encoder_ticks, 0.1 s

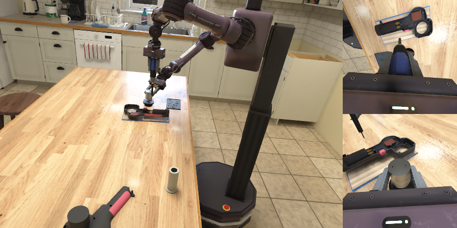R joints 62 21 -115 55 9 36 -114, 573 33 86, 15 89 -42, 99 -17 0, 45. L joints 112 32 -116 98 -74 16 69, 503 147 293, 0 -1 -100, 100 8 0, 32. Torso joints 816. Base. Camera -22 1320 725, 28 -83 -48, -93 -36 9
2755,2288,739,2671,2153,2452,753,45,3320,2408,732,3158,1211,2233,2829,32,816,0,0,2048

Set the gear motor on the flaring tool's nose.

2747,2284,741,2659,2158,2460,751,35,3322,2408,732,3160,1210,2234,2830,0,816,0,0,2048
